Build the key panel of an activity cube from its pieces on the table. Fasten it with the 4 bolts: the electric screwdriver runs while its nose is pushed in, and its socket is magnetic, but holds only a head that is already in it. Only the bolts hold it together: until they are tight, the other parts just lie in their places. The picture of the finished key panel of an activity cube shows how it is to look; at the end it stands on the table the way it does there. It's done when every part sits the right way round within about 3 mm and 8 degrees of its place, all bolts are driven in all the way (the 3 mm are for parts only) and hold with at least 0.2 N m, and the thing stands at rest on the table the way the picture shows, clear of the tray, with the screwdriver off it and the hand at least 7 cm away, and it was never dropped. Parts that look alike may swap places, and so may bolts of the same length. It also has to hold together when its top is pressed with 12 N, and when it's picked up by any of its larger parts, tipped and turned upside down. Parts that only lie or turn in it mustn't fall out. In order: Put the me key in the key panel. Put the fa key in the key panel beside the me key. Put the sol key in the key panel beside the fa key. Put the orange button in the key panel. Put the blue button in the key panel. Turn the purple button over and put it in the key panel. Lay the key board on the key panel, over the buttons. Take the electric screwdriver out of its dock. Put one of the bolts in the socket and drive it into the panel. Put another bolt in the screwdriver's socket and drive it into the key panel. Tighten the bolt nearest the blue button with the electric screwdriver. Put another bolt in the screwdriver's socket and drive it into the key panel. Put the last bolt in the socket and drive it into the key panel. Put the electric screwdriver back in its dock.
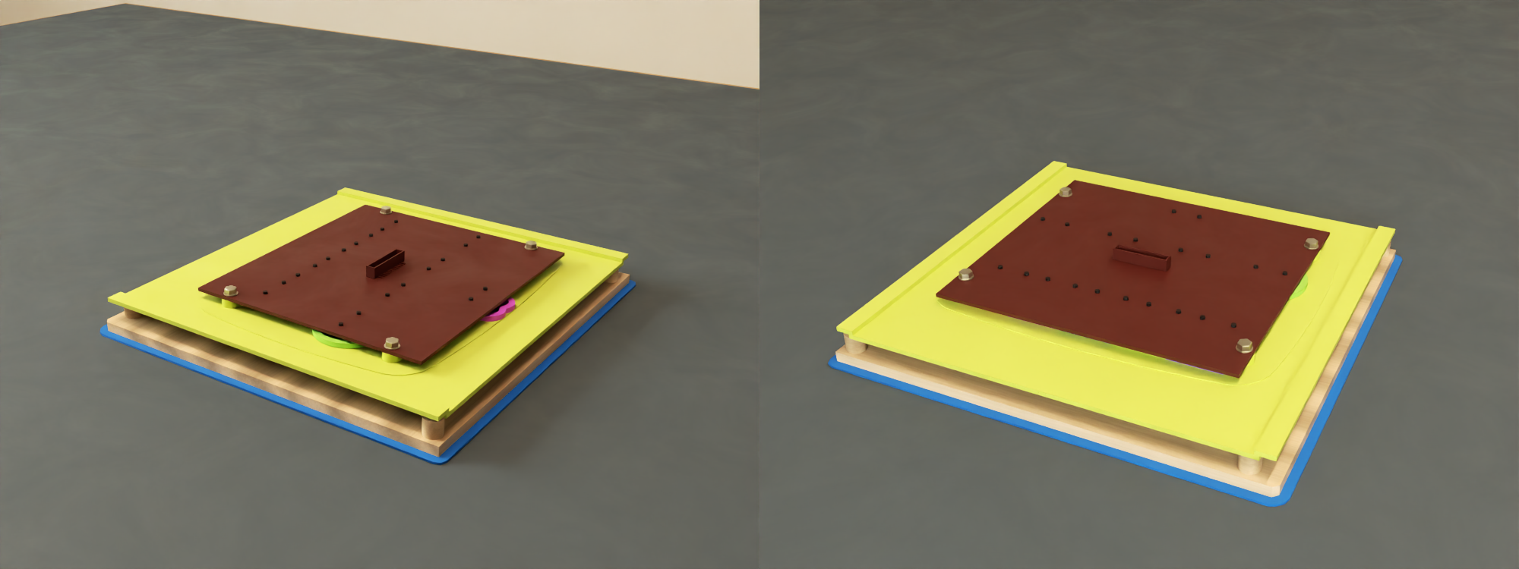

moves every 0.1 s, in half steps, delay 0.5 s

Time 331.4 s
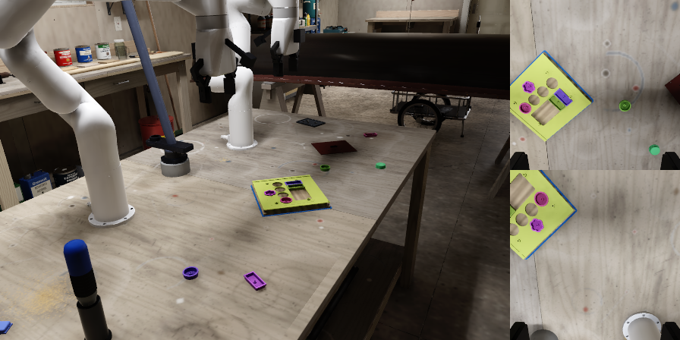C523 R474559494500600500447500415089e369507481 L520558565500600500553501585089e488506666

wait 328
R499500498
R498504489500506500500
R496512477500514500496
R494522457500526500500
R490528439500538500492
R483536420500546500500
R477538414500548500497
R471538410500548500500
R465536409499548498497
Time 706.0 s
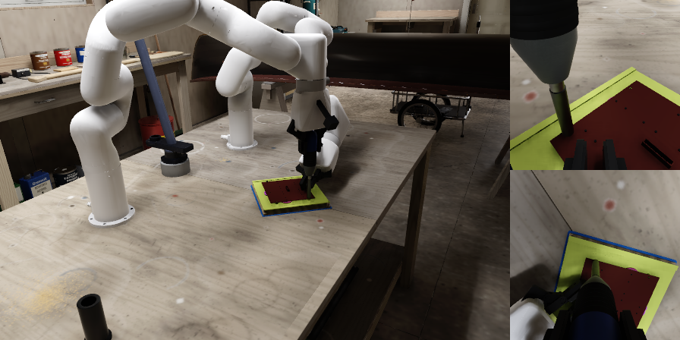C523 R532599508500600500410500457037e429510498 L531632520453544423415500552012e523520615

hold
hold
hold
hold
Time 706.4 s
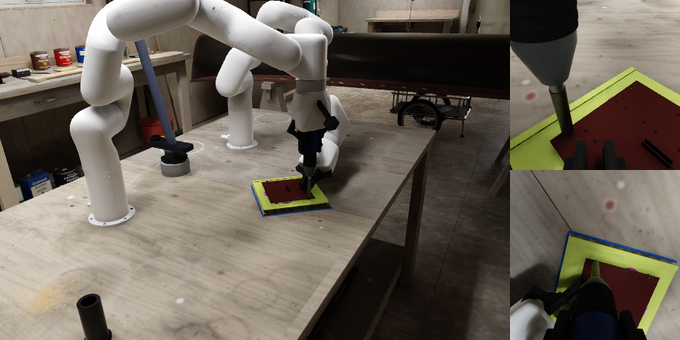C523 R532599509500600500410500457037e429510498 L531632520453544423415500552012e523520615

hold
hold
hold
hold
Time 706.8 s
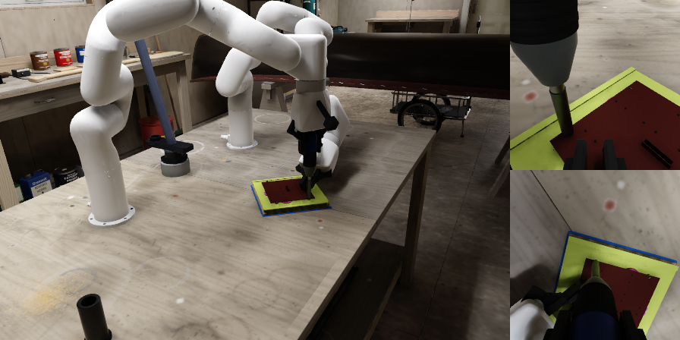C523 R532599509500600500410500457037e429510498 L531632520453544423415500552012e523520615

hold
hold
hold
hold
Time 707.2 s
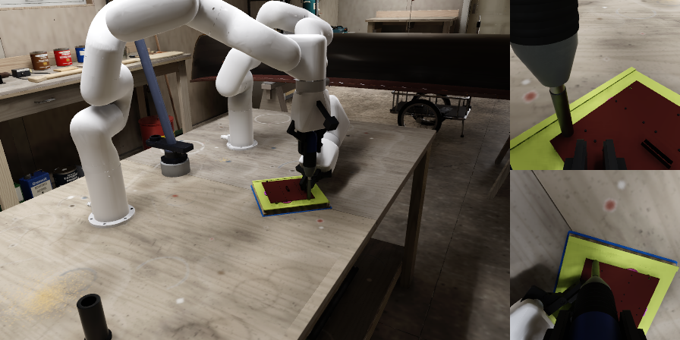C523 R532599509500600500410500456037e429510498 L531632520453544423415500552012e523520615

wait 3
R499508498
R499504498
R499498498
R498490501
R498480501
R500464500
R502458499
R500470500
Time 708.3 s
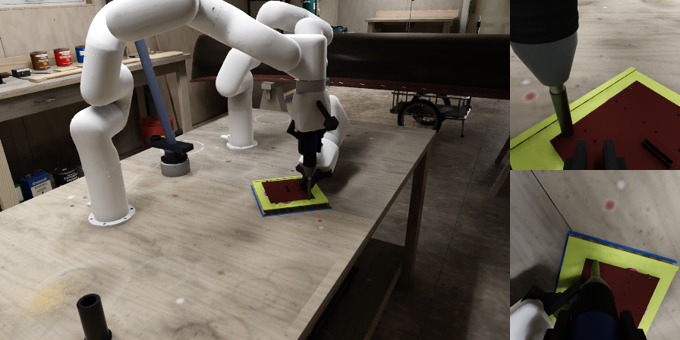C523 R532599508500600500410500457037e429510498 L531632520453544423415500552012e523520615

R500484500
hold
hold
hold
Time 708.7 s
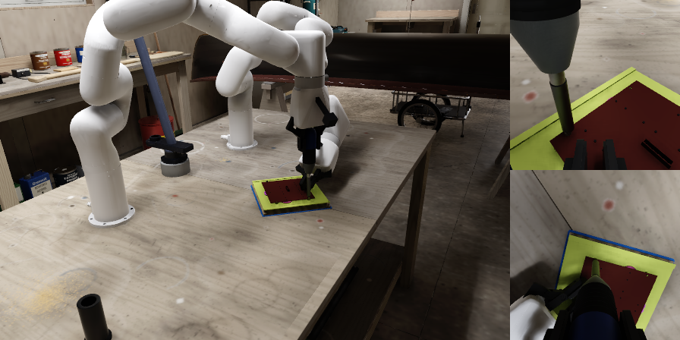C523 R531594508500600500410500457037e427509498 L531632520453544423415500552012e523520615

hold
hold
hold
hold
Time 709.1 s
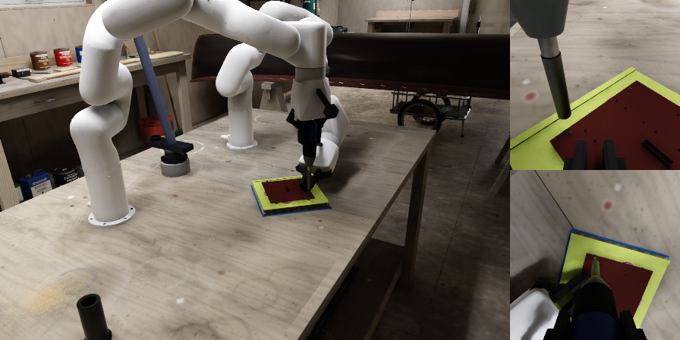C523 R531591508500600500410500457037e427509498 L531632520453544423415500552012e523520615

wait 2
R498498501 L500500500
R494498506500496500500 L500496500
R488496512500492500500 L500490500
R479494524500484500500 L498482504
R468494533500478500500 L492478510
R456494544500470500500 L477480528
R452492549500468500500 L462486543
R449492551500466500500 L452494556
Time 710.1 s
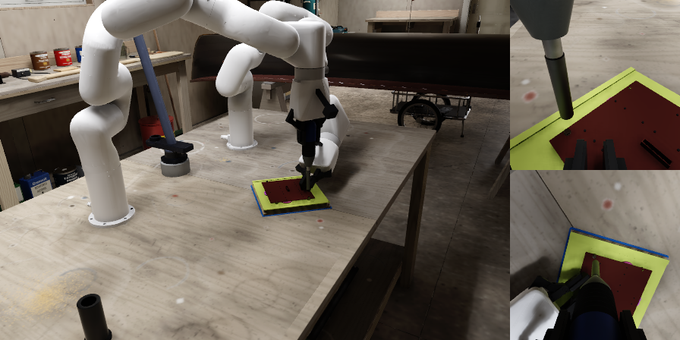C523 R530591510500600500411500454037e426509499 L531631520453544423415499552012e522519616

R450494553500464500500 L444498563
R450494553500464500500 L443500568
R447494552501464502500 L443500568
R453494546500468500500 L449504555
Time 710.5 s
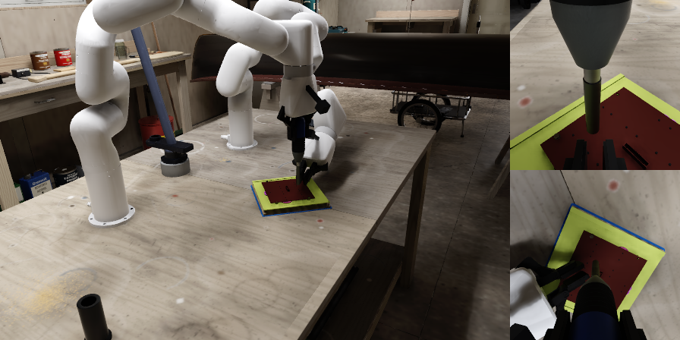C523 R522590518500600500422500437037e419506500 L526627525453544423415500552012e517514619

R455496542500470500500 L457512549500502500500
R465502535500476500500 L473518530
R475504524501482502500 L487524514
R488506514 L496522505
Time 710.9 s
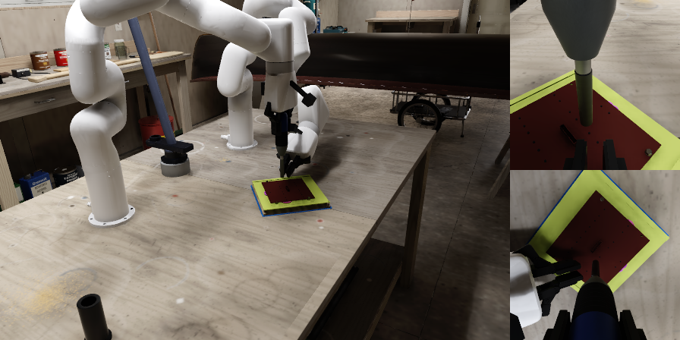C523 R511590529500600500442500419037e410503503 L514627539453544423415500552012e508508624

R495504507500496500500 L498516501
R501502502 L500510500
R500500500 L500506500
hold
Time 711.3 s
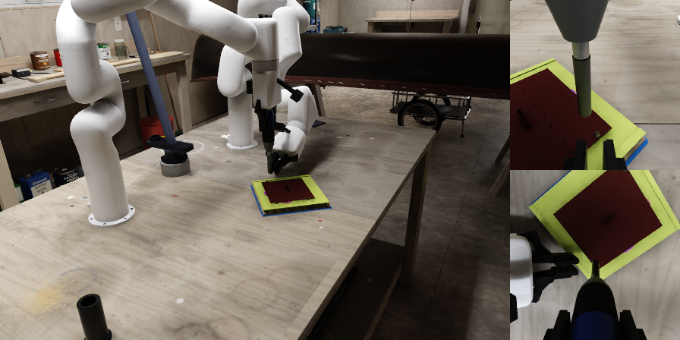C523 R503590537500600500457500410037e405502504 L508630546453544424415500552012e507507625

L500502500
hold
hold
hold
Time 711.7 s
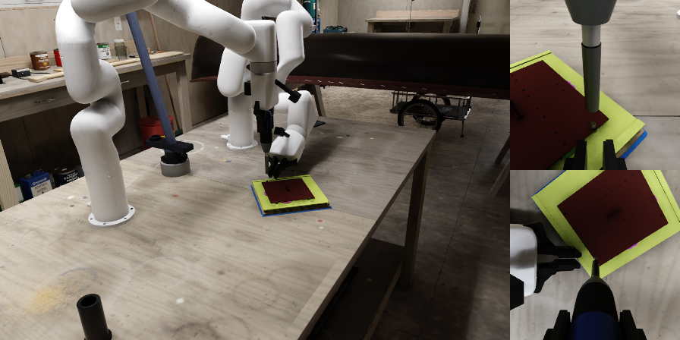C523 R503591538500600500459500409037e405502505 L508633547453544424415500553012e510509624

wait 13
R500500500
R500506500
R499514498
R499522498
R500522500
R500520500
R500512500
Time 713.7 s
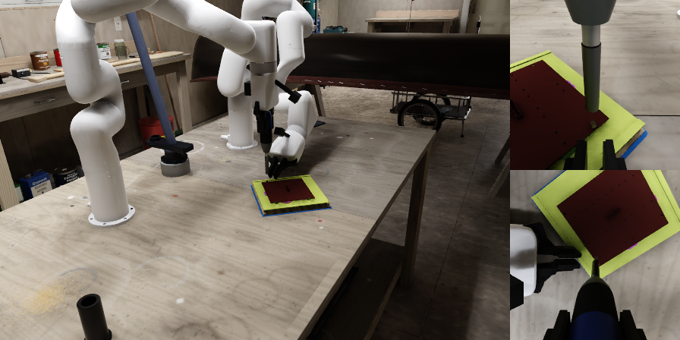C523 R503592538500600500459500409037e405502505 L508633547453544424415500553012e510509624

R500506500
hold
hold
hold
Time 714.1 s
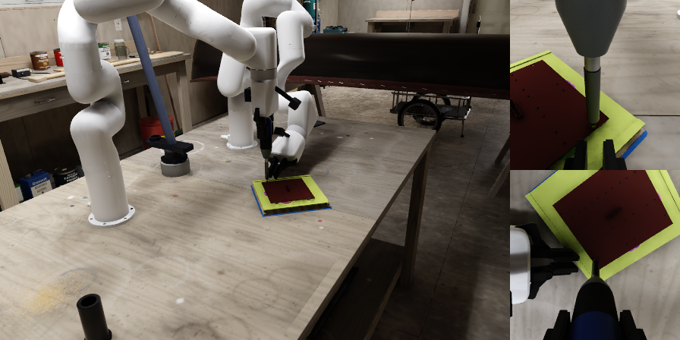C523 R502597537500600500459500409037e407502504 L508633547453544424415500553012e510509624

hold
hold
hold
hold
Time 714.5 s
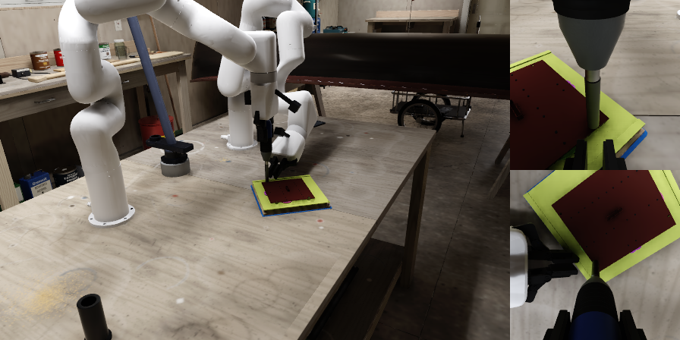C523 R502598537500600500459500409037e407502504 L508633547453544424415500553012e510509624

hold
hold
R500500500
R500504500
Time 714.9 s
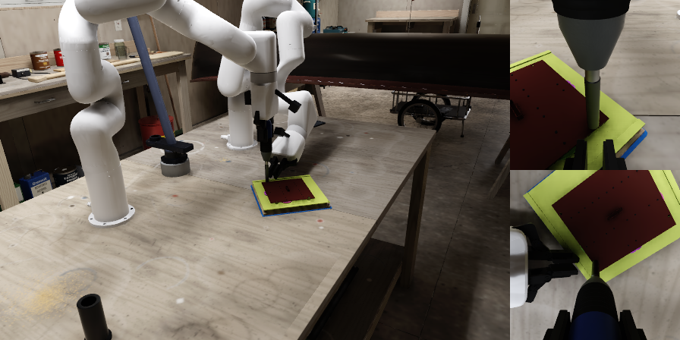C523 R502598537500600500459500409037e407502504 L508633547453544424415500553012e510509624

R500510500
R499514498
R499516498
hold
hold
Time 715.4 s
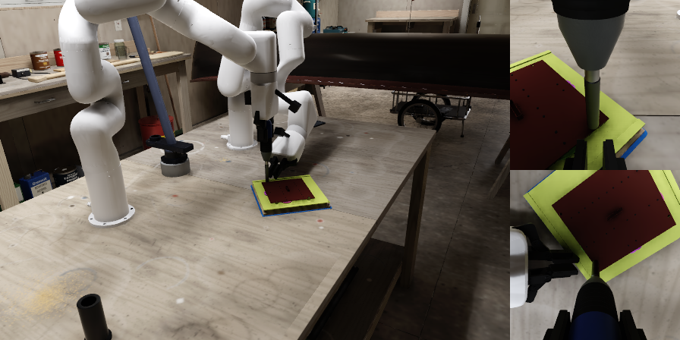C523 R503598537500600500459500409037e407502504 L508633547453544424415500553012e510509624

hold
hold
hold
hold
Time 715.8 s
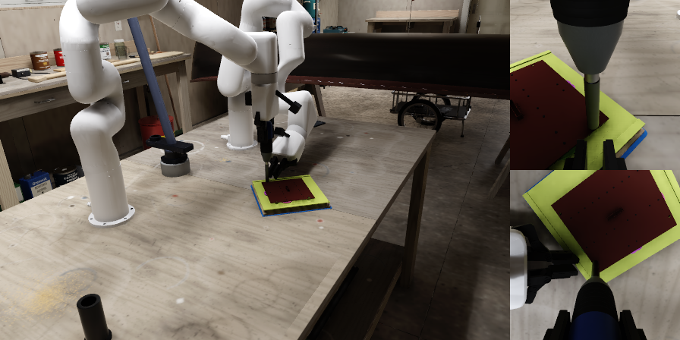C523 R503599537499600500459500409037e408502504 L508633547453544424415500553012e510509624

hold
hold
hold
hold
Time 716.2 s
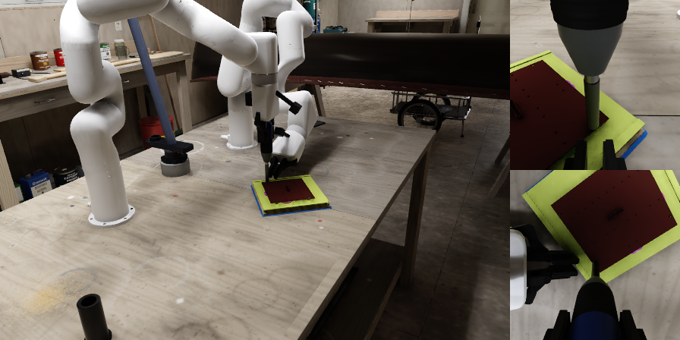C523 R503599537499600500459500409037e408502504 L508633547453544424415500553012e510509624

hold
hold
hold
hold
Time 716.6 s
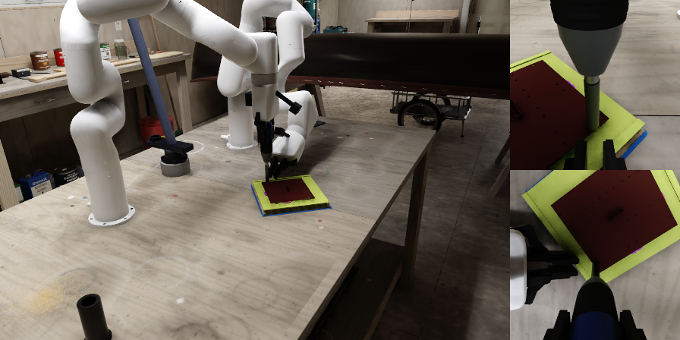C523 R503599537499600500459500409037e408502504 L508633547453544424415500553012e510509624

hold
hold
hold
hold
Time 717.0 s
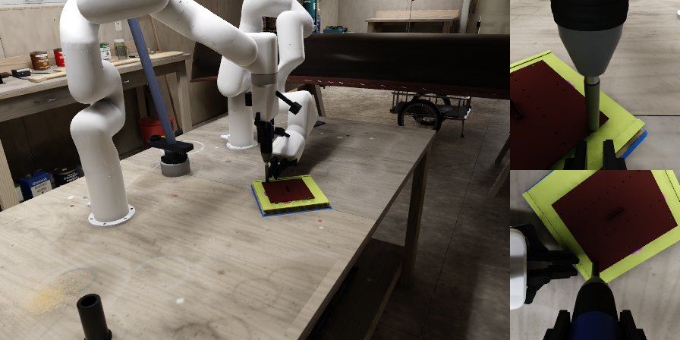C523 R503599537499600500459500409037e408502504 L508633547453544424415500553012e510509624

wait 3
R497508499
R497504499
R497498499
R497490499
R500480500
R500464500
R501462502
R500474500
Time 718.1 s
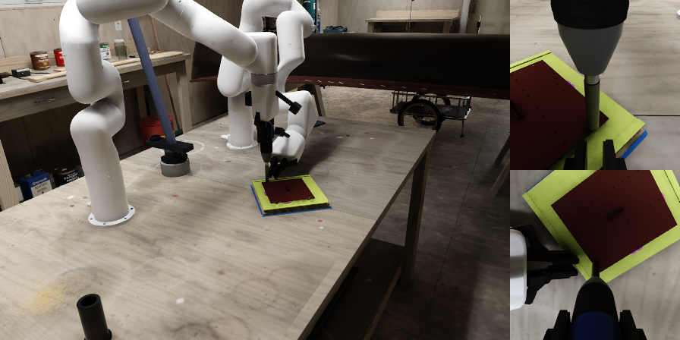C523 R503599537500600500459500409037e408502504 L508633547453544424415500553012e510509624

R500486500
R502490499
hold
hold
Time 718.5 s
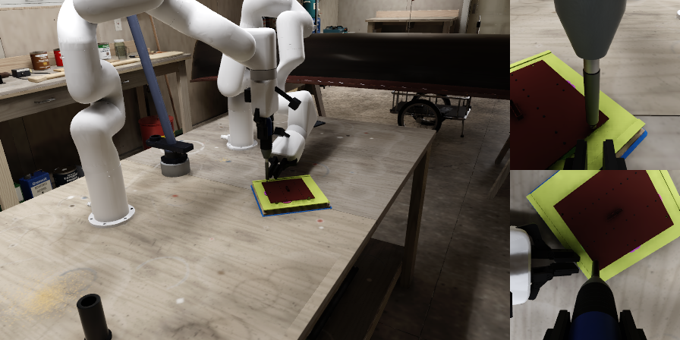C523 R502594537501600500459500409037e405502505 L508633547453544424415500553012e510509624

hold
hold
hold
hold
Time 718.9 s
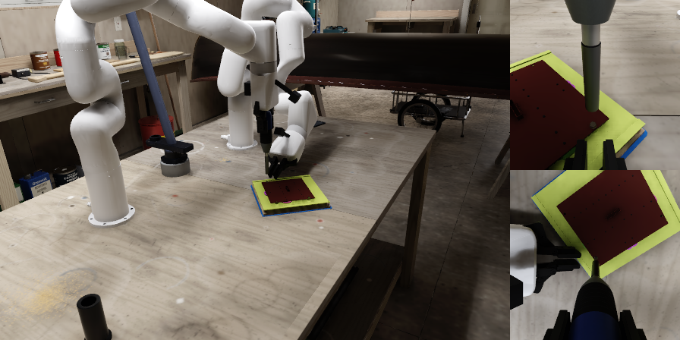C523 R502591537500600500459500409037e405502505 L508633547453544424415500553012e510509624

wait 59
R504494495500502500500 L500498500
R506490487500506500500 L500492500
R515482470500512500500 L503484505502500499500
R521478457500518500500 L506478515504500500500
R530468445500522500500 L519478533512498500500
R532468440500524500500 L531484549518498499500
R535466440499524498500 L549490560524496498500
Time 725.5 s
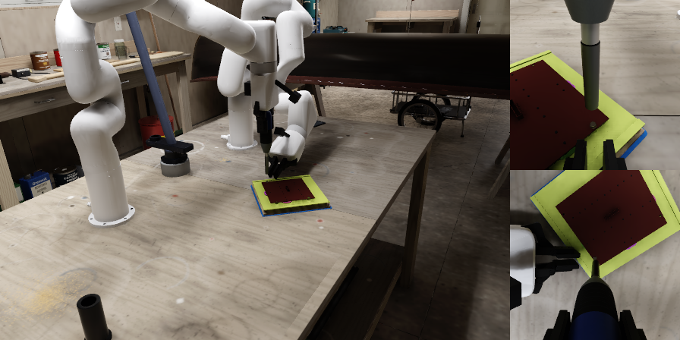C523 R503591536500600500457500410037e405502504 L508632547453544424415500553012e509508624

R529470446500524500500 L565496564529496497500
R522478462500516500500 L579498563530496496500
R515486475500510500500 L585498559529496494500
R506494490 L585498559527496495500
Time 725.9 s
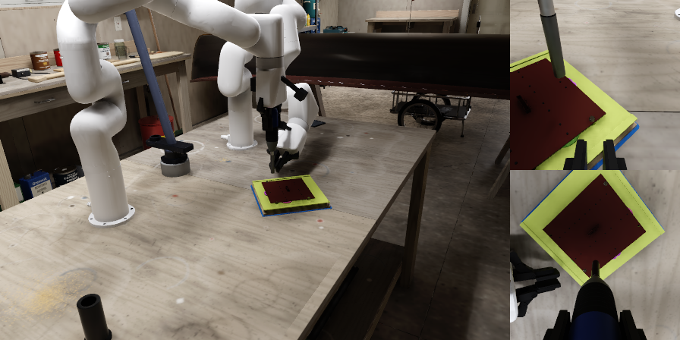C523 R509585525500600500444500417037e406502503 L512628553454550427414496552012e500504628

R503494494499502498500 L581500564526496497500
L575500569521496497500
L577498576520494495500
L569498578520496495500
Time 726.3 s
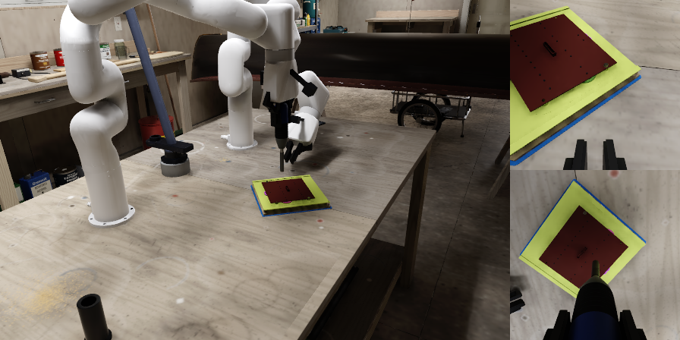C523 R513581517500600500434500425037e409502501 L527627566458566437412489547012e495503632

L565498583519496496500
L559500588517496497500
L553500590517496497500
L546498594519496496500
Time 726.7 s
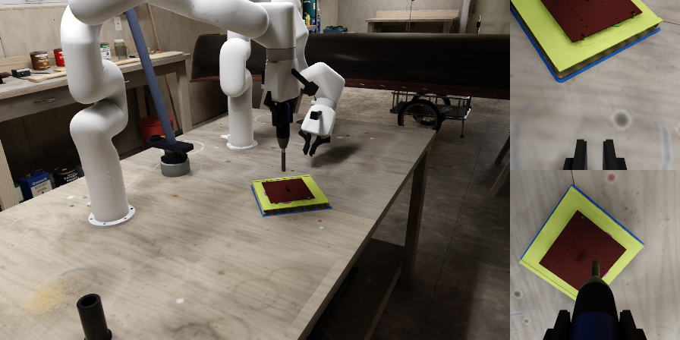C523 R514580516501600500433500426037e409502501 L544627581462576447410484541012e497503635

L540500597516496495500
L535500600516496495500
L530498598516496495500
L522498601516496495500
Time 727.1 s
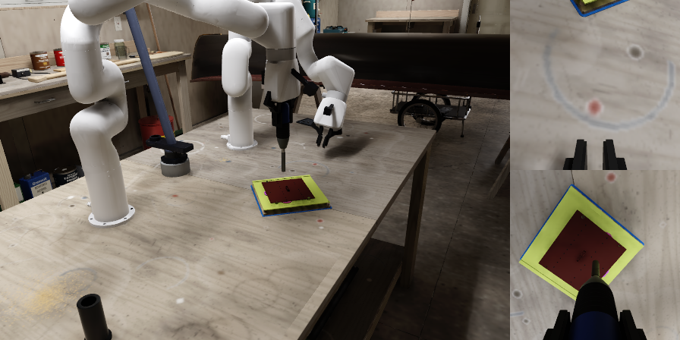C523 R514580516501600500433500426037e409502501 L556627600466583456408481536012e499503637

L514498599516496495500
L509498599516494495500
L506498601516494495500
L498500603516494495500
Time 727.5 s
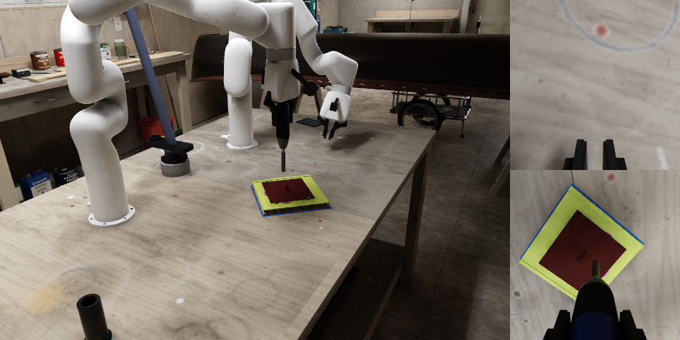C523 R514580516501600500433500426037e409502501 L564626621470589465407481530012e500503640

L491500596518496494500
L482498596519494493500
L478496596518494492500
L473496597518494492500
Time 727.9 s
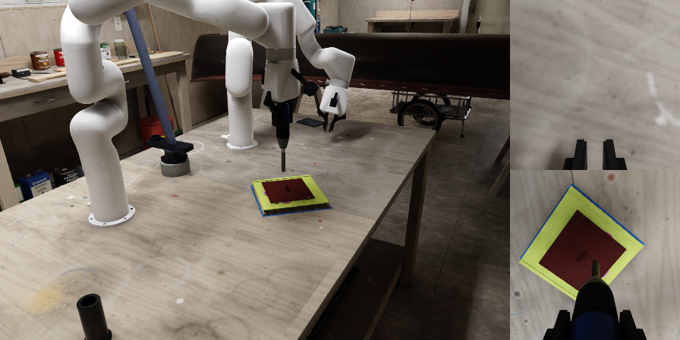C523 R514580516501600500433500426037e409502501 L566626643475593474405481524012e499503643

L467498594521492492500
L466498592524490490500
L464498593525490488500
L470496592527492487500
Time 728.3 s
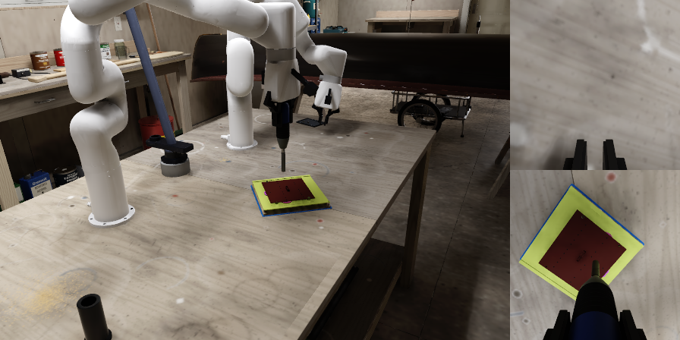C523 R514580516501600500433500426037e409502501 L563625664480597485403483518012e495502645

L477496592527490487500
L493496587524490486500
L503500589521490488500
L513504574517494490500
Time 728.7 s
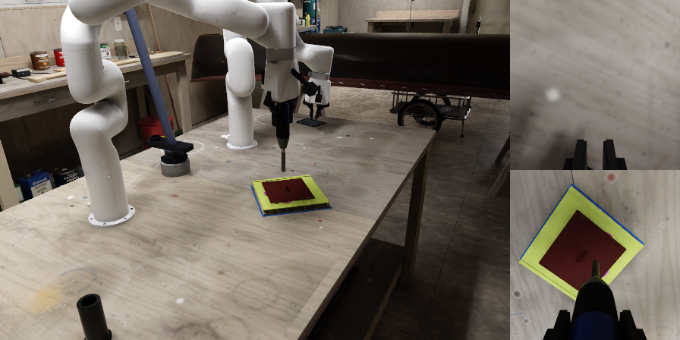C523 R514580516501600500433500426037e409502501 L556625684488599500401488509012e488501646

L512508553512496493500
L509508532509498495500
L505506513
L500504504
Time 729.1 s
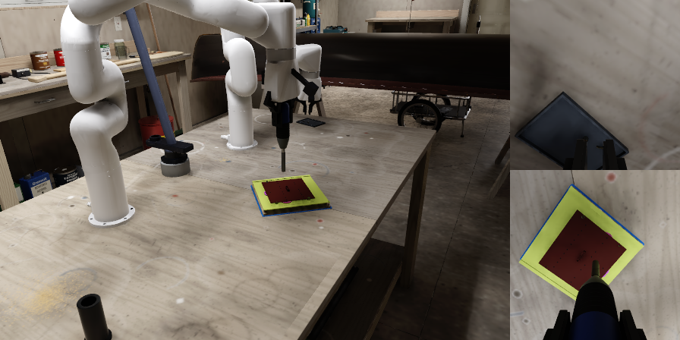C523 R514580516501600500433500426037e409502501 L554624703497599516400497500012e487501647

hold
hold
hold
L502500499
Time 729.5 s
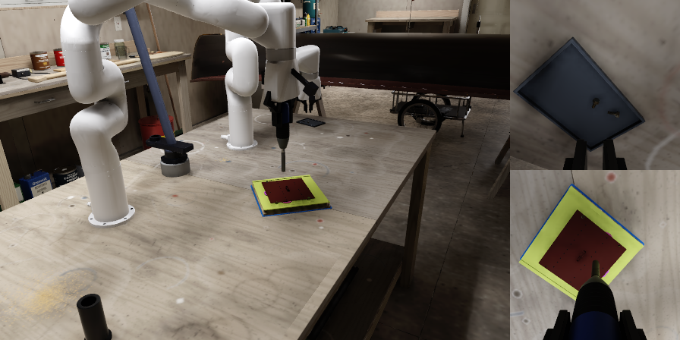C523 R514580516501600500433500426037e409502501 L556626711500597522400500498012e491502649

hold
hold
hold
hold
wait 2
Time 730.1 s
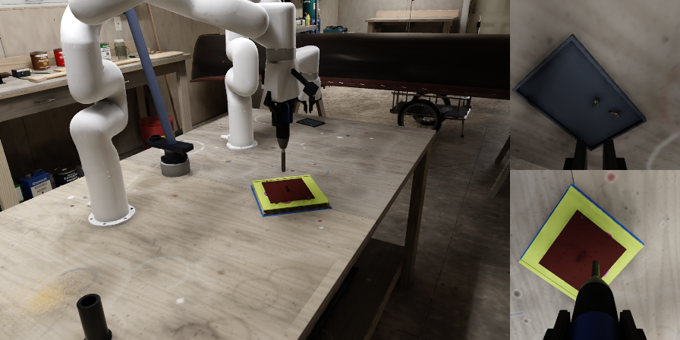C523 R514580516501600500433500426037e409502501 L556626711500597523400501498012e491502649

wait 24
L499502498498500501500
L500506496491506501500
L499510494485512502500
L497518490473520505500
L497524483462528506500
L498528480459532505500
L501526481461530504500
L499528487471520503500e534516531
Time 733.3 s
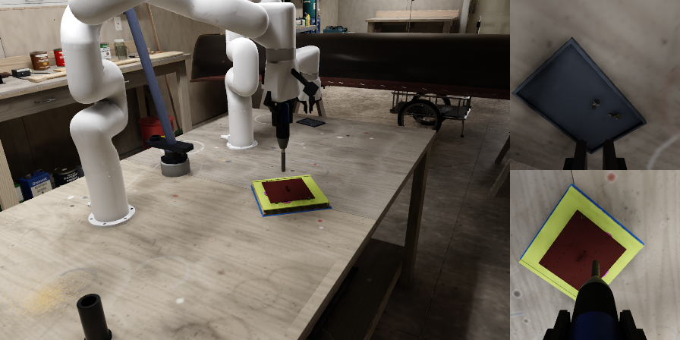C523 R514580516501600500433500426037e409502501 L556627711500598518400500501012e492502650

L500526493482512501500
L498520497
L498514501498502501500
hold
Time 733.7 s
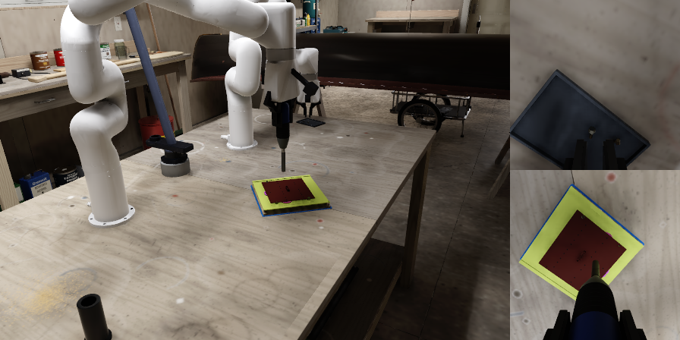C523 R514580516501600500433500426037e409502501 L555632707497600493402499522012e501505654

L500506500
hold
hold
hold
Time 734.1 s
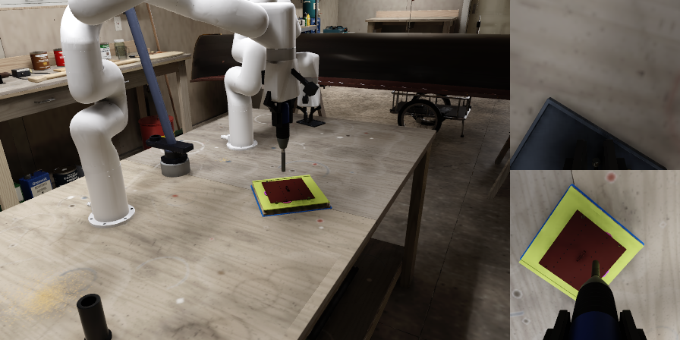C523 R514580516501600500433500426037e409502501 L555637706495598482404501529012e505507658

hold
hold
hold
hold
hold
hold
hold
hold
L500502500
L500500500
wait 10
L500500500500500500494
hold
hold
hold
hold
hold
hold
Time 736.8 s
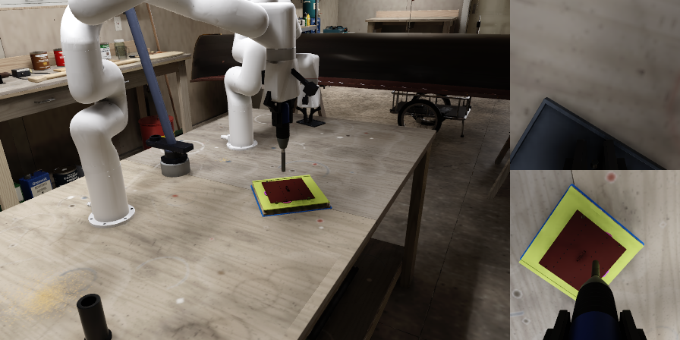C523 R514580516501600500433500426037e409502501 L555637706495598482404500529012e505507658

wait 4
L500498500
L500494500
L502490499
L506488499
L511492498
L511498498
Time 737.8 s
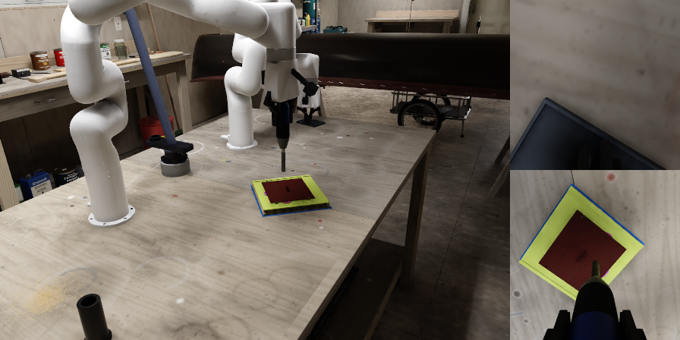C523 R514580516501600500433500426037e409502501 L555637706495598482404500529006e505507658

L508506498
L503510498
L500510500
L498508501
